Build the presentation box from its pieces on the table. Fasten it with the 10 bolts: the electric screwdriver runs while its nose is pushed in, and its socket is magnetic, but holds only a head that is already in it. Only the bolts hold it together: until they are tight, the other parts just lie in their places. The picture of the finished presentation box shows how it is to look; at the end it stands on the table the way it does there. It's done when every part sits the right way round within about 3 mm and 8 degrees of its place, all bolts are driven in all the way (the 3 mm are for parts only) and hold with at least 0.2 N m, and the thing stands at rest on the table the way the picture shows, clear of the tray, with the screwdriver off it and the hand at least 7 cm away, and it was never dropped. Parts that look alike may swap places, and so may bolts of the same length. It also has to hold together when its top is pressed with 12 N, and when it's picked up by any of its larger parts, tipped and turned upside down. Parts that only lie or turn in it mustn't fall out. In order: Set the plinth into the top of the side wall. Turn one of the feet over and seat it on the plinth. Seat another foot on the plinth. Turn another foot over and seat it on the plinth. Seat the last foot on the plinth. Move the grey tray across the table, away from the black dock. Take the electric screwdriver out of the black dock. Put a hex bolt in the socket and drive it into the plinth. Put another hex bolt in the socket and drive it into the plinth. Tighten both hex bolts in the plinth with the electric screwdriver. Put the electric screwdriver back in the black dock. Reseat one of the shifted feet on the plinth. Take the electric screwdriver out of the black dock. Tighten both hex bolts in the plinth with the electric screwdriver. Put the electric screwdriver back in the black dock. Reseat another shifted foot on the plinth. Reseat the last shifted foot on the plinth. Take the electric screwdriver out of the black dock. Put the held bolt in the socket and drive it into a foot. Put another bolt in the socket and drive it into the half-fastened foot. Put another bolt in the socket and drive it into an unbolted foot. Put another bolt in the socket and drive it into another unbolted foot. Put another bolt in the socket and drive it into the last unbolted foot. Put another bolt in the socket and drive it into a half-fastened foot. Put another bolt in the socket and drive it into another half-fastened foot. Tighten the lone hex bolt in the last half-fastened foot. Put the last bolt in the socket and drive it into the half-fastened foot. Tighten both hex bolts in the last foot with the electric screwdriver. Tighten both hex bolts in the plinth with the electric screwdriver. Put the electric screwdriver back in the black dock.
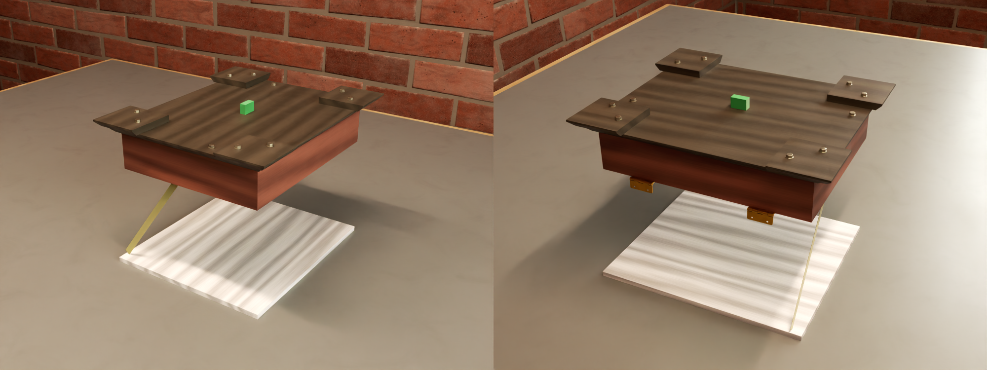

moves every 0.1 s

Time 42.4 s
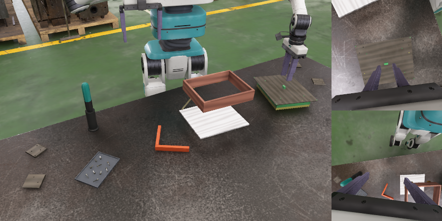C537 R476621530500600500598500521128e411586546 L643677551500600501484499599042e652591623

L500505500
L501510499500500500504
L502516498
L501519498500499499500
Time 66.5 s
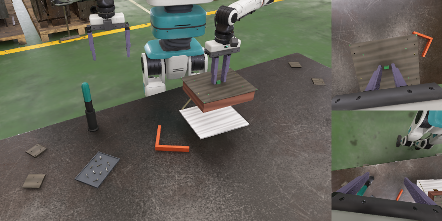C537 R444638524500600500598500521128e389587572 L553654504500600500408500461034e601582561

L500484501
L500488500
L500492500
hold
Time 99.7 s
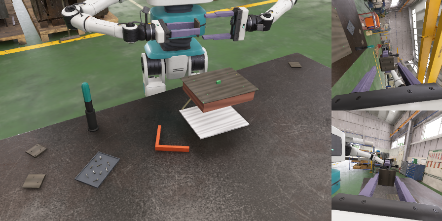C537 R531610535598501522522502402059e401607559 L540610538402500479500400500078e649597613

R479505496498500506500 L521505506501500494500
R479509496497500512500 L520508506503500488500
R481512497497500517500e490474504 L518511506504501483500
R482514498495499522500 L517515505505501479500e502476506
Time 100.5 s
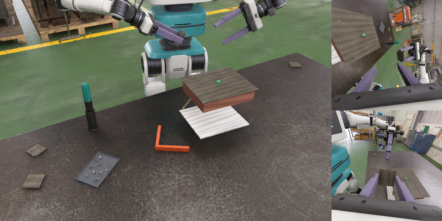C537 R513621532583553518521501402059e395588562 L557621543417553482448415489078e651582619

R479517497495500526500 L520519506506500474500e495479489
R478515496495500525500 L521515505505500475500
R478515496494500525500 L521514505505500475500
R478514496494500525500 L521514506506500475500
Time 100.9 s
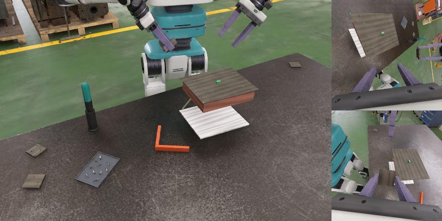C537 R504628530556582513520501402059e400582556 L566629545444582488420442483078e648573614

R477514496494500525500e517481485 L521514506506500475500
R476514497495500525500 L521513506506500475500
R476512498495500525500 L521512507505500475500
R479510498495500522500 L520510506505500478500
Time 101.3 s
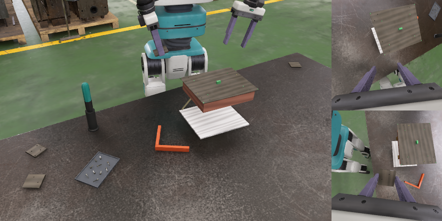C537 R493634529521598505520501402059e408575550 L576635548479598495405478479078e643563605

R482507497495500518500 L517508505504500482500
R487505498497500513500 L512505503503501487500e487487487
R492503499499500508500 L506503502502501492500
Re505495498 L502501500
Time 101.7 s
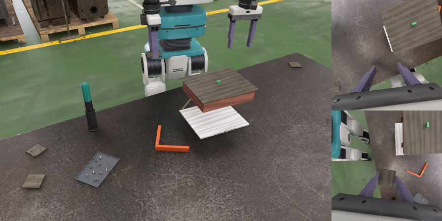C537 R487636528501600500519500402059e414572546 L581637549499600500402499479078e637558599

R500500500500500501500 L501501500500500499500
hold
hold
hold
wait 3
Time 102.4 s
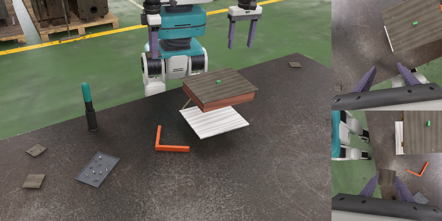C537 R487636528500600500519500402059e414571546 L582637549500600500402500479078e637558598

hold
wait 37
R501500500500499500500 L501500501500499500500 B500500507
R506500499500498500500 L505500505500498500500 B500500519
R515500497500496500500 L511500510500496500500 B500500534
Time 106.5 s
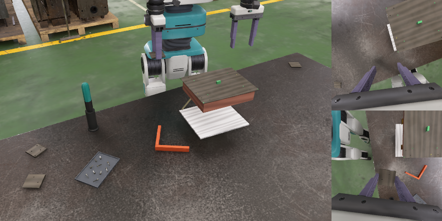C537 R493636527500600500526500403059e418571543 L586637554500600500404500473078e639558603

R521500497500495500500 L515500513500495500500 B500500547
R521500498499495500500 L516500514500495500500 B500500557
R519500499499495500500 L513500515500495500500 B500500564
R516500500500495500500 L509500513500496500500 B500500570
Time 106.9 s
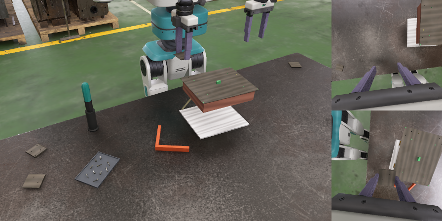C537 R522636525500600500550500413059e443570525 L605637575500600500414500449078e645561633

R512500500500497500500 L506500510500497500500 B500500572
R507500501 L504500506 B500500570
R501500500 L501500501 B500500565
R495500499 L498500496501501500500 B500500558
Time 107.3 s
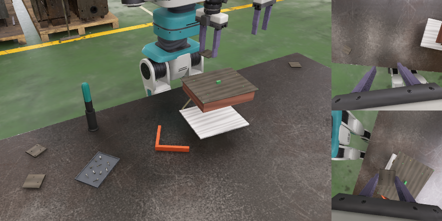C537 R547636530500600500568500427059e471570513 L616637598500600500428500431078e643562665

R491500497500502499500 L496500492501502500500 B500500548
R487499495500504499500 L495500487500503500500 B500500536
R483499494500505500500 L494499483500505500500 B500500522
R480500493500505500500 L493499480500506500500
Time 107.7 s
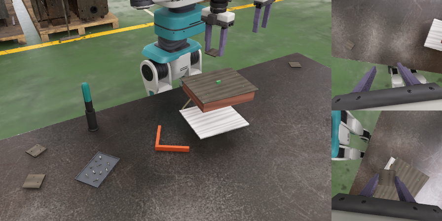C537 R550636531500600499571499429059e480571508 L617637602500600500430500428078e639560673

R480501493500505500500 L493500479500505500500
R484500494500505500500 L494500484500504500500
R491500497 L497500492500503500500
R497500500 L499500497
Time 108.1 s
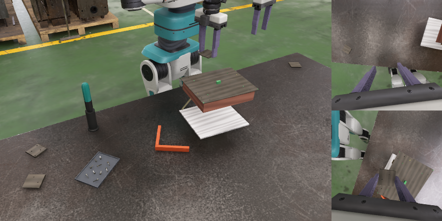C537 R544636529501600499567499426059e472572508 L615637596500600501426500433078e639559666

R499500501500500501500 L500500499
hold
hold
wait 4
R499500498
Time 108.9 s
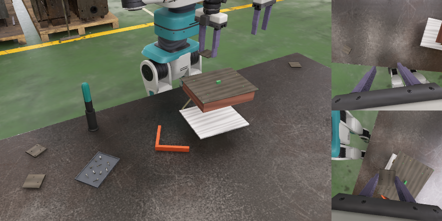C537 R544636529500600499567500425059e472572508 L615637596500600500426500432078e639559666

R499501493500501500500
R497503484500503500500
R496505472500505500500
R494506462500506500500
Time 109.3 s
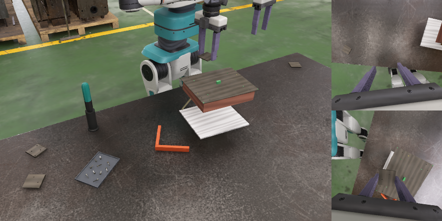C537 R543638522500600500563500423059e469573508 L615637596500600500426500432078e639559666

R492507457500507500500
R492509454500508500500
R492510451499508500500
R492510452499508500500
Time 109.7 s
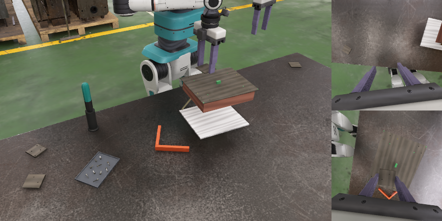C537 R539641502500600501554501416059e465577508 L615637596500600500426500432078e639559666

R491510453499508500500
R492511455499508500500e500502500
R492512456499507500500
R495513460499506500500
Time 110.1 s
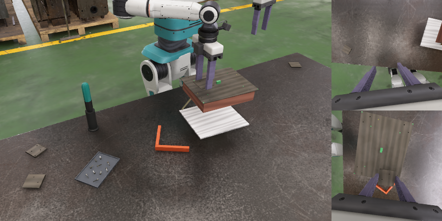C537 R536646482500600501544501410059e465579508 L615637596500600500426500432078e639559666

R497516470499505500500
R500515481
R501512491499501500500
R501508498
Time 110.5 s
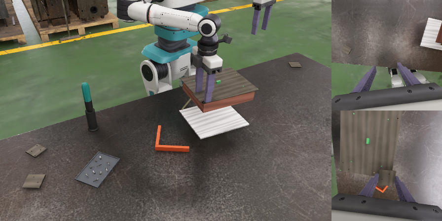C537 R535653472499600500539501408059e468581507 L615637595500600500426500432078e639559666

hold
hold
R500500500
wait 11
R502500501
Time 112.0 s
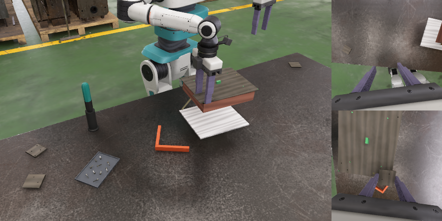C537 R535654473500600500539500408059e468582507 L615637596500600500426500432078e639559666

R503500502
R504501503500501500500
R504502503
R504503502
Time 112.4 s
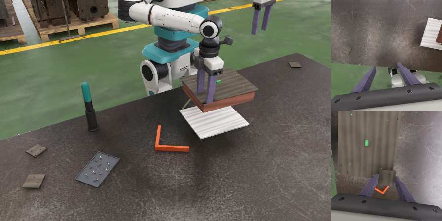C537 R536654474499600500538500408059e469582507 L615637596500600500426500432078e639559666

R502504501
R501504500
R500503500
hold
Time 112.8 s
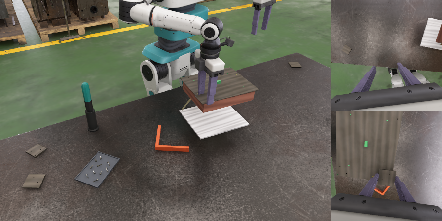C537 R537656474499600500538500408059e470582507 L615637596500600500426500432078e639559666

R501501500
hold
R502501501
R501502501500500499500
